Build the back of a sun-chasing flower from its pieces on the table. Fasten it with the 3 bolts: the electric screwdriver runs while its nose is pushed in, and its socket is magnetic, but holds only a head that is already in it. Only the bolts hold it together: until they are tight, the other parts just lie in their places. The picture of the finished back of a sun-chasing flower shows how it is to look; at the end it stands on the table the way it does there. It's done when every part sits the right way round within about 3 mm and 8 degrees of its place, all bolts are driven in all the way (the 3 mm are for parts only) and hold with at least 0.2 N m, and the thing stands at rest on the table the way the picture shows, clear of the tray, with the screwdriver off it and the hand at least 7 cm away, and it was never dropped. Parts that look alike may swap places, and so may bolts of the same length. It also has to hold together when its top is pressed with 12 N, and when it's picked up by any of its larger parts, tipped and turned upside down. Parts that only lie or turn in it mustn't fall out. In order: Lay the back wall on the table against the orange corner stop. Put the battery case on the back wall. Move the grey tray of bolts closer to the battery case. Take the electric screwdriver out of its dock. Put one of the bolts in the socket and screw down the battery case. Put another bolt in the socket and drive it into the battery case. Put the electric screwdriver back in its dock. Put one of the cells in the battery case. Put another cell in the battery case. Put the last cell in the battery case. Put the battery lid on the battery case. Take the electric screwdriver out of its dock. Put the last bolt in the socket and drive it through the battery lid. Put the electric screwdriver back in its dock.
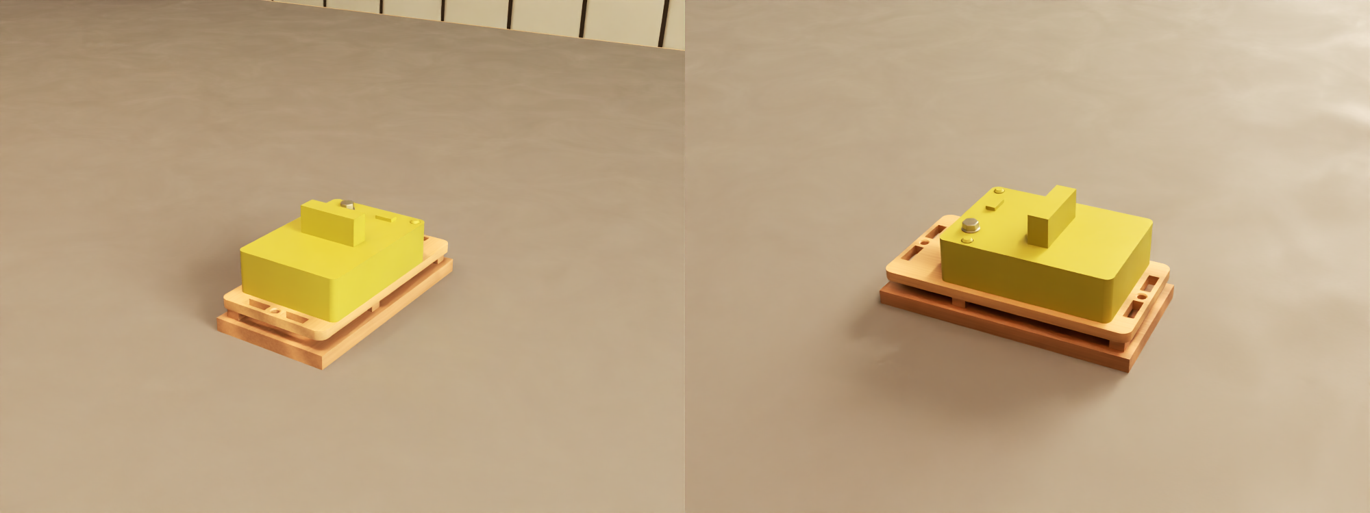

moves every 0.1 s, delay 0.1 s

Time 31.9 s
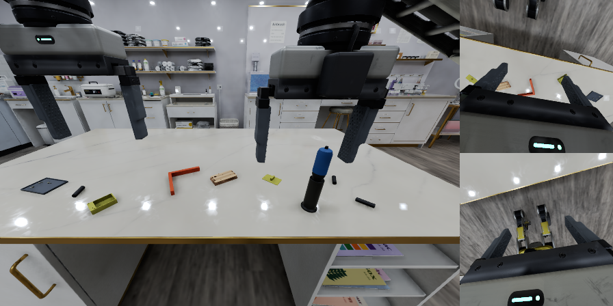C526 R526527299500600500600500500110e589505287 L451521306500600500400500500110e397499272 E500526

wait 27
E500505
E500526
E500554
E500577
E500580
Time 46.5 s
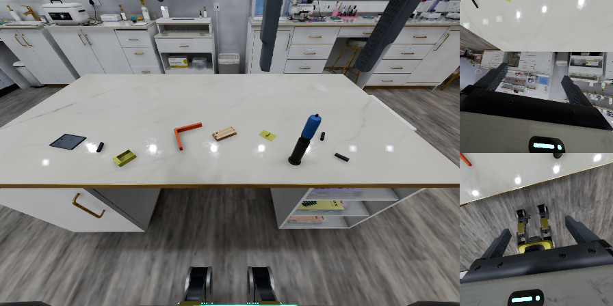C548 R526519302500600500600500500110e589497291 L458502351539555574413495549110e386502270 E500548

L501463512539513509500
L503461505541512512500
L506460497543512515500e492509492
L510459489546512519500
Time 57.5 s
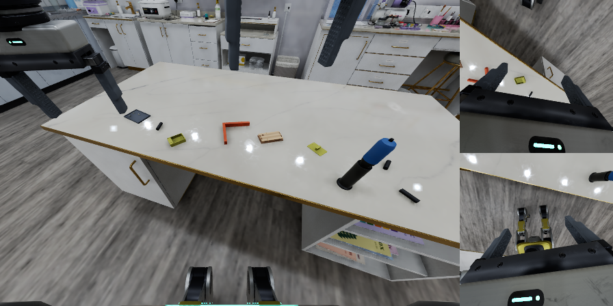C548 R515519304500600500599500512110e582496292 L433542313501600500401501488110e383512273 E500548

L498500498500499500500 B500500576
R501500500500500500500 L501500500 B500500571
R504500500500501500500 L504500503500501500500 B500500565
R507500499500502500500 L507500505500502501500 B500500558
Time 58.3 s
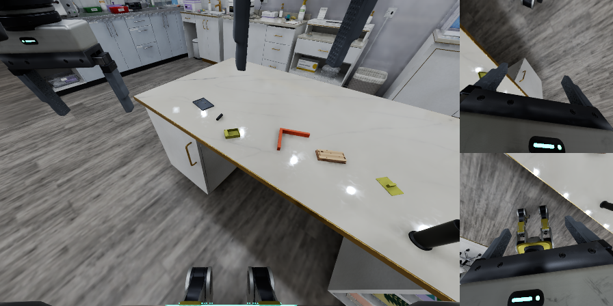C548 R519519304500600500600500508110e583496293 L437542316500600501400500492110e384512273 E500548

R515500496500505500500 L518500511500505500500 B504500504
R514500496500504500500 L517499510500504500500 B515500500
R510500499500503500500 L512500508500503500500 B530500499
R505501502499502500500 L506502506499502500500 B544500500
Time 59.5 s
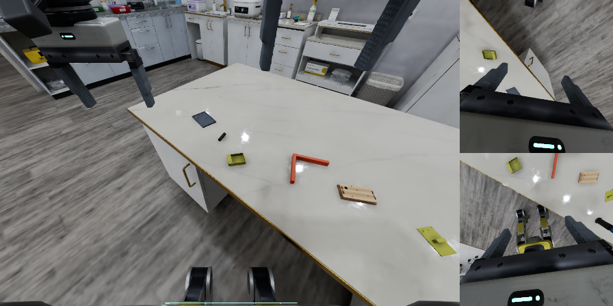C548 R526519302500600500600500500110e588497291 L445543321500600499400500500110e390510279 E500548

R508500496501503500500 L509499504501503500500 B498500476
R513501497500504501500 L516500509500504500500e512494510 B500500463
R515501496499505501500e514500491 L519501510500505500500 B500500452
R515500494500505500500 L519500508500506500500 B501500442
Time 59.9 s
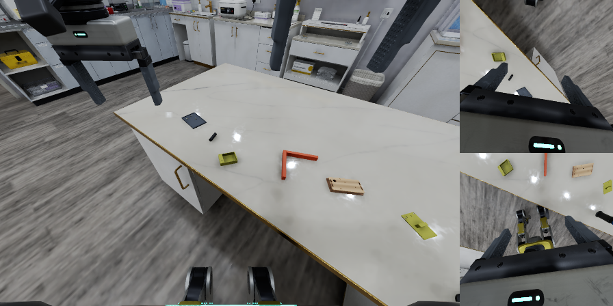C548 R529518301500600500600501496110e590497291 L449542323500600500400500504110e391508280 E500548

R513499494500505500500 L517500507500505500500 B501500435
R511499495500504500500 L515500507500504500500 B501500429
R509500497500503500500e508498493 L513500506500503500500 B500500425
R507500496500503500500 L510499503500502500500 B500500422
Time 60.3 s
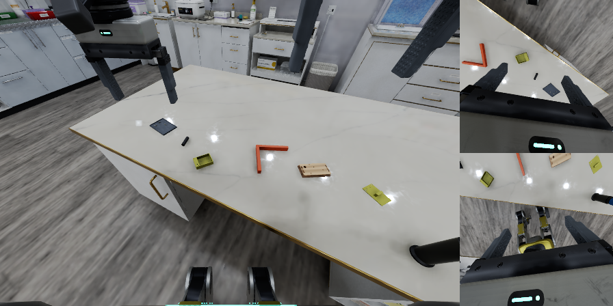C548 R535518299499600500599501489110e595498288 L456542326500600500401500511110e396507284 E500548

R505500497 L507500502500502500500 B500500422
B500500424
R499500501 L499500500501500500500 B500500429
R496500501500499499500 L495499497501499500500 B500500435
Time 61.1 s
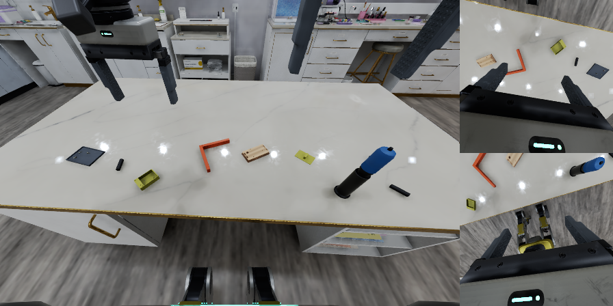C548 R533519299500600500599500490110e596497287 L455543326500600500401500510110e397507285 E500548

R485500505500495500500 L481500491500495500500 B500500487
R485500505500495500500 L481500491500495500500 B505500496
R487500505500496500500 L483500491500495500500 B516500500
R491500505500497500500 L488501495 B527500501
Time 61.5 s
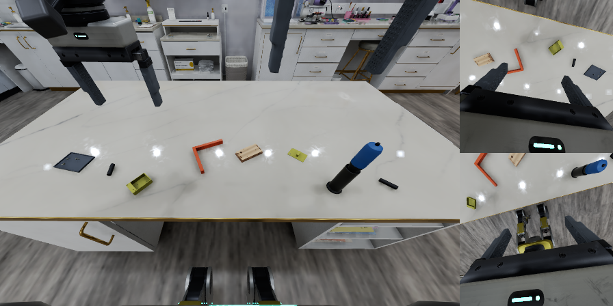C548 R528519301500600500600500497110e592497289 L447542322500600501400500502110e392509282 E500548

R495501504500498500500 L494502499499498500500 B528500500
Re497504503 B518500500
hold
R500499497
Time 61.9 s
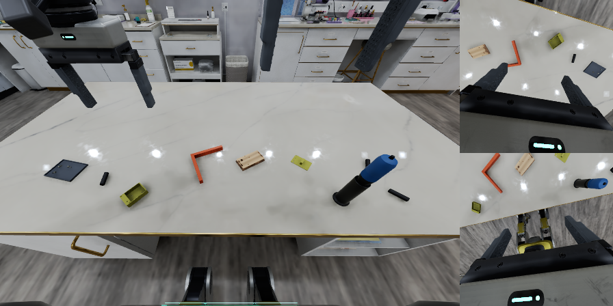C548 R526518302500600500600500500110e589496290 L445543320500600499400500500110e390509279 E500548

hold
L500500501
hold
hold
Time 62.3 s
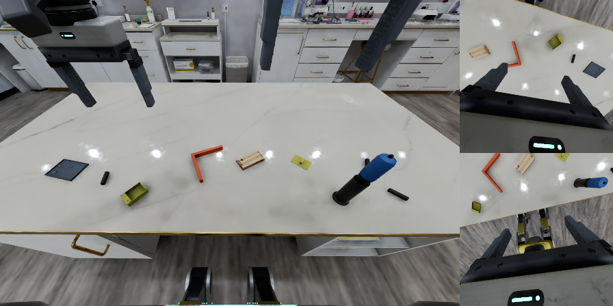C548 R526518302500600500600500500110e589497291 L445542321500600500400500500110e390509280 E500548

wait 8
R500503501500501500500 L499502500500499500500
R499507504500502500500e502500498 L498506499500497500500
R499514508500505500500e505498496 L495513497500494500500
R499521511500508500500e507496494 L491522495500491500500
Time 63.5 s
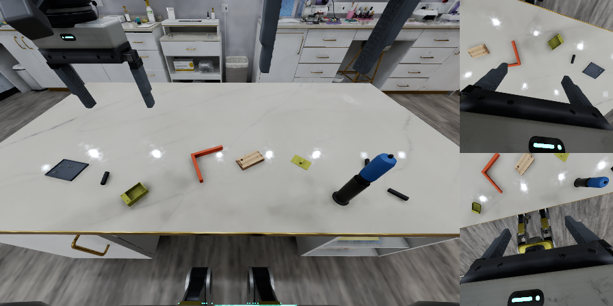C548 R525520303500600500600500498110e589497290 L444543321500600500400500498110e389510279 E500548

R498530515500511500500e507494493 L488530494500487500500
R497538519500513500500e504498496 L487537493500484500500
R497543522500515500460 L486540493500483500472
R497545523500516500460 L486541492500483500500
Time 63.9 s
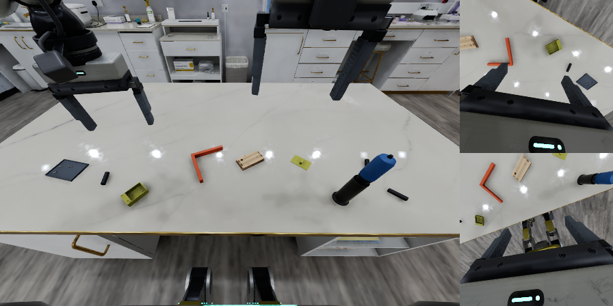C548 R525532309500600500599500483110e591496288 L440555318500600500402500480110e384515275 E500548

R496545523500516500471 L486541492500482500500
R496544523501516500500e496515510 L485540492500482500500
R497543523501516500500 L484540492500482500500
R498543523501515501500 L484541492500483500500
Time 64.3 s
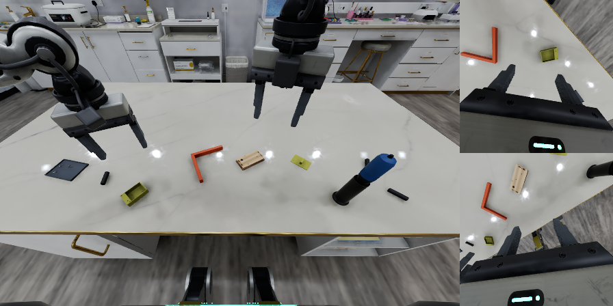C548 R523552319501600500592499460066e590503293 L434573315500600500411500455082e379523268 E500548

R498544524500515501500 L484541492500483500500
R497545524500516500500 L484540492501482500500
R497545523500516500500 L485537492501483500500
R497545523501515500500e488518510 L487533493500486500500
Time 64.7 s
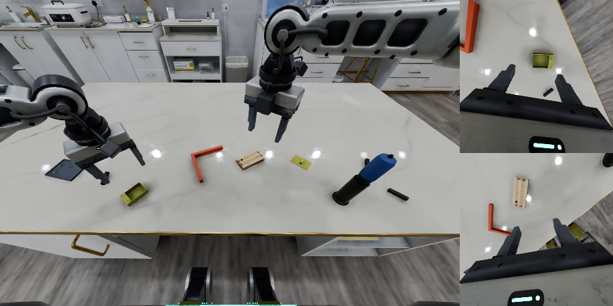C548 R522571329500600500580500440066e587511298 L427591311500600500426500433082e375529261 E500548

R497545523501515500500 L491525495500489500500
R496544522501516500500 L494517496500493500500e498500496
R496540520500515500500 L497509498500496500500
R497533518500512500500
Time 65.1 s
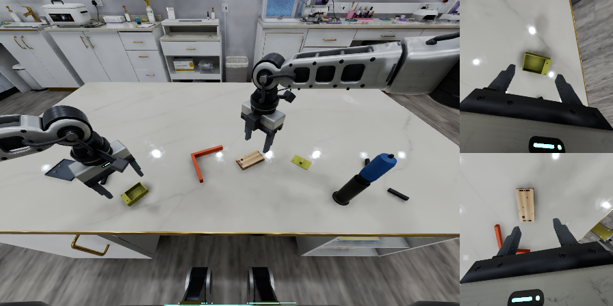C548 R521590339500600500564500423066e581520302 L423602309500600500438500421082e374532258 E500548

R498524514501509500500
R498516510501506500500
R499509506
R499504502500501501500
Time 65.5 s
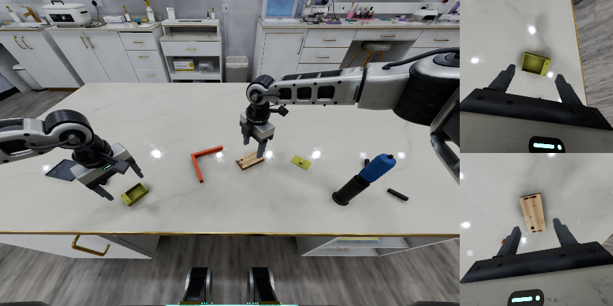C548 R520602345501600500552500414066e576527305 L422603309500600500439500420082e374532258 E500548

R500501500
hold
hold
hold
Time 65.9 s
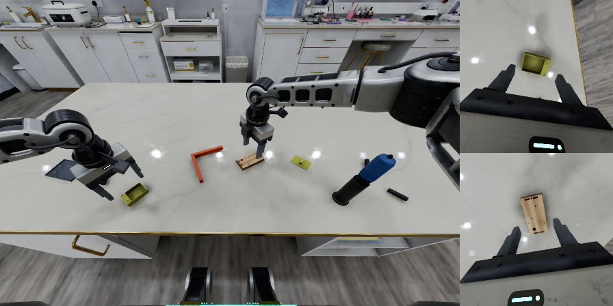C548 R520603346500600500551500414066e576528305 L422603309500600500439500421082e374532258 E500548

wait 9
R500502500
R500507501
R499513501500501499500
R498521501500502499500
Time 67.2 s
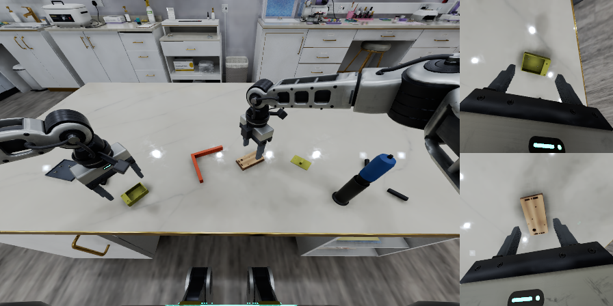C548 R520605346500600500551500414066e576528305 L422603309500600500439500421082e374532258 E500548

R498525501500502500500
R500521500
R500515500
R500511500501500500500
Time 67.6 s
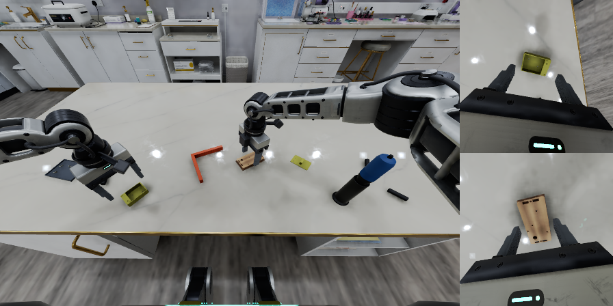C548 R519614346500600500549499413066e573533305 L422603309500600500439500421082e374532258 E500548

R500509500
hold
hold
R500500501500500500460
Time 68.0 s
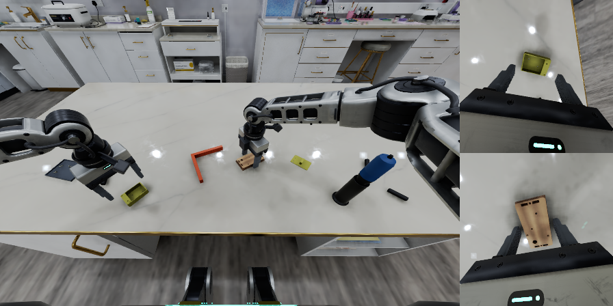C548 R519617346500600500549500413066e573535306 L422603309500600500439500421082e374532258 E500548

R500500500500500500460
R500500500500500500460
R500500500500500500490
R501500500500500500490
R500500500500500500490
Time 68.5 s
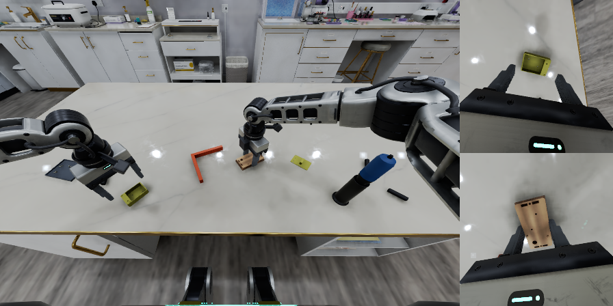C548 R519617346500600500549500413049e573535306 L422603309500600500439500421082e374532258 E500548

R500500500
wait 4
R500496500
R500490500
R499480500
R499472499
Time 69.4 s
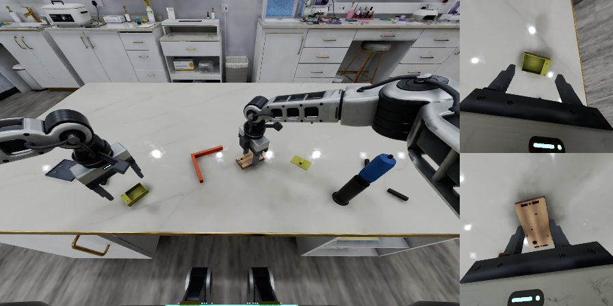C548 R519615346500600500549500413049e573534305 L422603309500600500439500421082e374532258 E500548

R495471494500505500500
R489475487499511500500
R484485482499515500500
R480496481500517500500
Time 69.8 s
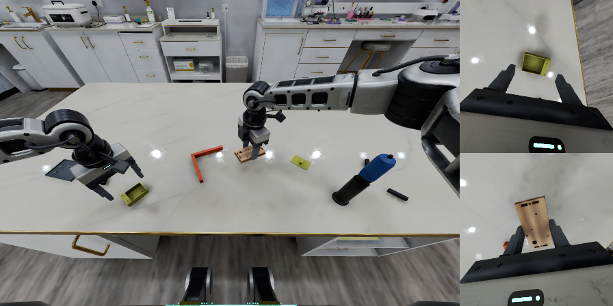C548 R517604343500600500542500409049e575528305 L422603309500600500439500421082e374532258 E500548

R479504481500518500500
R479507481500518500500e487498503
R480508481500518500500
R480508482500518500500
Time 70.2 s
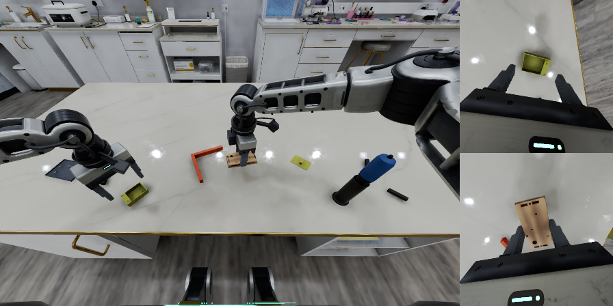C548 R508604335500600500517500401049e570527306 L422603309500600500439500421082e374532258 E500548

R483514484500515500500
R487519489500511500500
R493519494
R498516498500502501500
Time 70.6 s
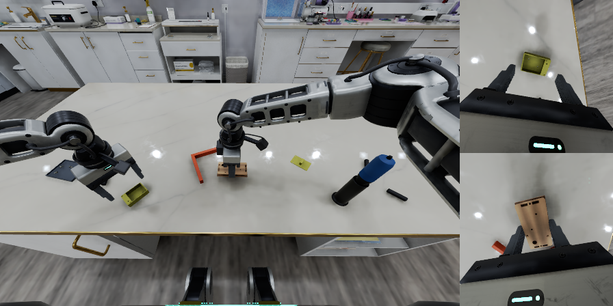C548 R501610329501600500495500400049e565530307 L422604309500600500439500421082e374532258 E500548

R500510500
hold
hold
hold
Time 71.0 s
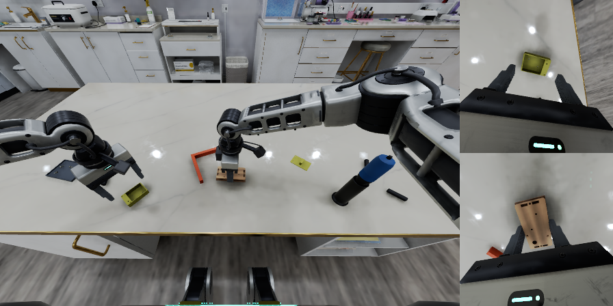C548 R500615328500600500493500400049e564532307 L422604309500600500439500421082e374532258 E500548

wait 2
R500500500
R500503500
R500506500
R500507500
R500506500
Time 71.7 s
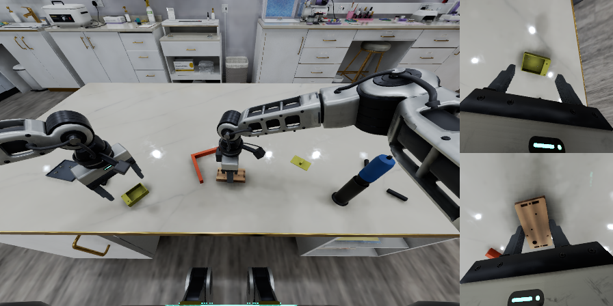C548 R500616328500600500493500400049e564533307 L422604309500600500439500421082e374532258 E500548

R501504500
R501502500
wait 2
R501501500500500500514
R501502500500500500513
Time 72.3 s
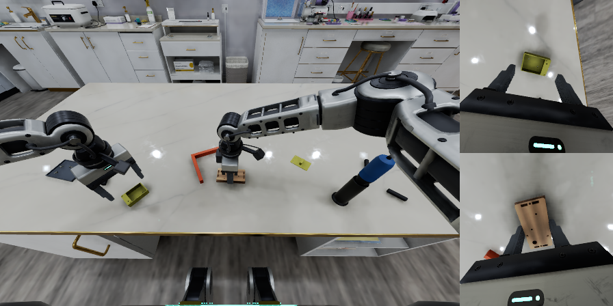C548 R500618328500600500493500400049e564534307 L422604309500600500439500421082e374532258 E500548

R500501500
hold
hold
hold
hold
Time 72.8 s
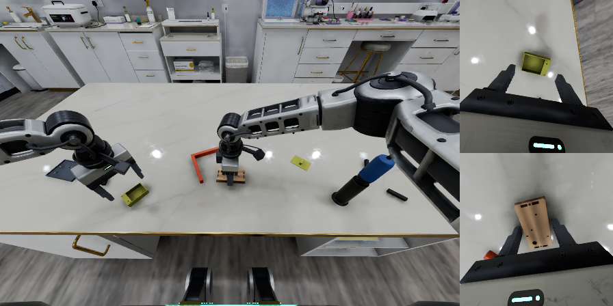C548 R501618328500600500493500400062e564534307 L422604309500600500439500421082e374532258 E500548

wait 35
R500497500 L499501500
R500493500 L499503501
R501486500 L498504502
R501479499 L498504502
R501474500
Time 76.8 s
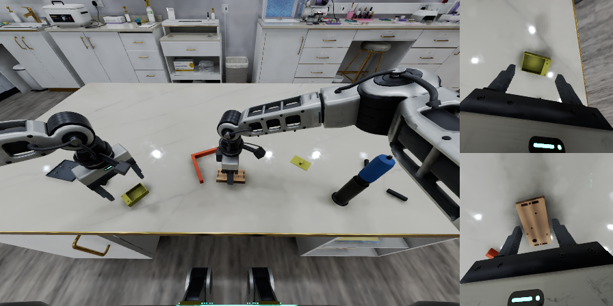C548 R501615328500600500493500400062e564533307 L422605309500600500439500421082e374532258 E500548

R500474500
R499480500
R500488500
R500495500
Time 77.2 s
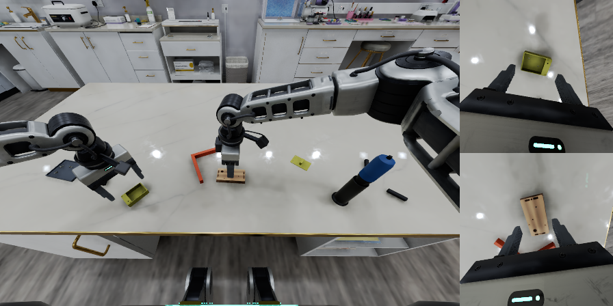C548 R501605328500600500493500400062e566527307 L421605309500600500439500421082e374532258 E500548

R500498500
hold
hold
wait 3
L500502500
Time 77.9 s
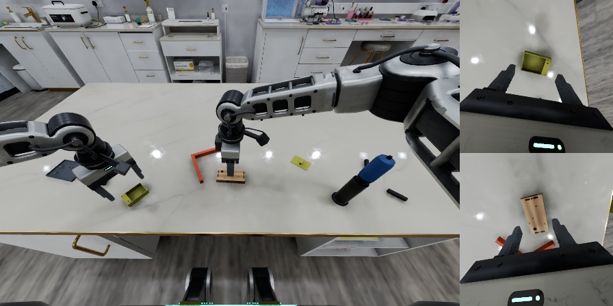C548 R501603328500600500493500400062e566526307 L421605309500600500439500421082e374532258 E500548

L500506500500501500500
L501512500500502500500
L501519500500502500500
L500522500500502500500
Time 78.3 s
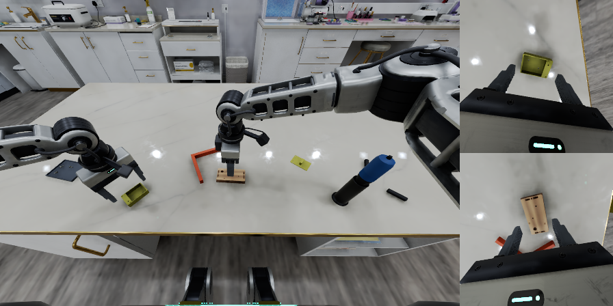C548 R501603328500600500493500400062e566526307 L422609310500600500438500422082e374533259 E500548

L500519500
L500514500
L501511500
L500508499
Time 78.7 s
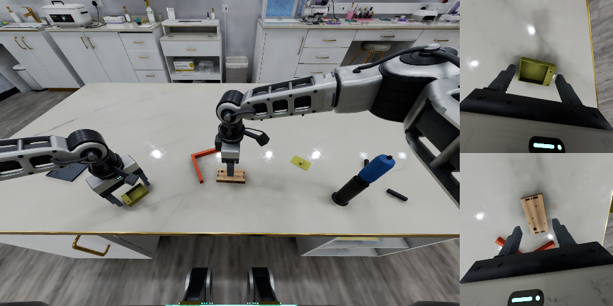C548 R501603328500600500493500400062e566526307 L422617309500600500437500422082e375535261 E500548

hold
L500501500
L500500500500500500460
L500500500500500500460
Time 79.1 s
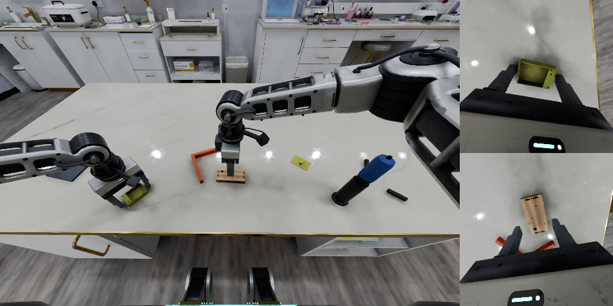C548 R501603328500600500493500400062e566526307 L422618309500600500437500422082e375536261 E500548

L500500500500500500460
L500500500500500500490
L500500500500500500490
L500500500500500500490
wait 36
R503498500500499500500 L500496500
R506495499500497500500 L500491500
R514489496500493500500 L501482501
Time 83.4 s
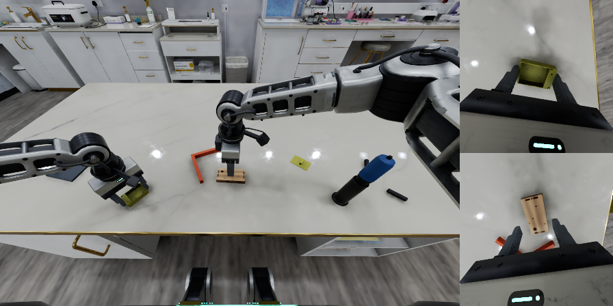C548 R501603328500600500494500400062e567526307 L422618309500600500437500422067e375536261 E500548

R523484494500490500500 L501473500
R531478492500486500500e531482490 L507468502500503500500
R537473491500483500503 L516469504500506500500
R541471490500482499500 L530478508500510500500
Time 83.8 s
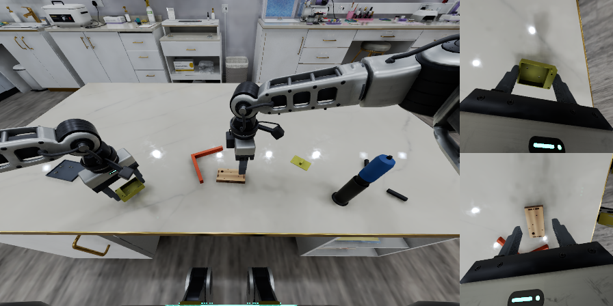C548 R510596326500600500508500400062e576521304 L423607310500600500436500423067e374533260 E500548

R543471489500482499500 L541489512500513500500
R543471489499482500500 L547498512500515500500e523498542
R542470489499482500500 L548501511500516500500
R542469490499481500500 L548502511500517499500
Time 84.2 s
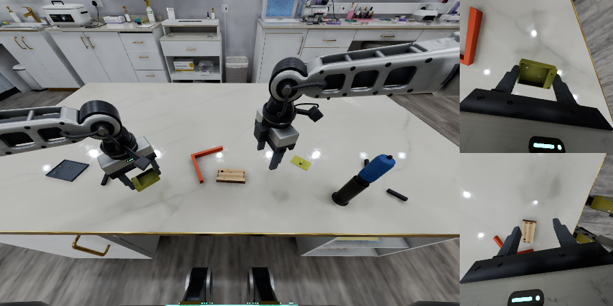C548 R528584321500600501535501406065e594515295 L439601314500600500423500436067e381532273 E500548

R543469492500481499500 L548503511500517499500
R544469493500482499500 L549502511500517500500e536500536
R544469492499482499500 L548501512501517500500
R543472491499481500500 L548500513501516500500
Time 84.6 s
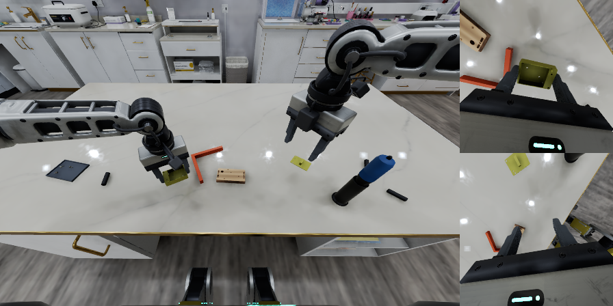C548 R546570317500600501559501419065e609512281 L460602318500600500409500458067e395532289 E500548

R542475490499481500500 L548500512500516499500
R542481489500481499500 L549501511500517499500
R541486490500482499500e517507469 L549501510500517500500
R541493490500482499500 L548501511500516500500
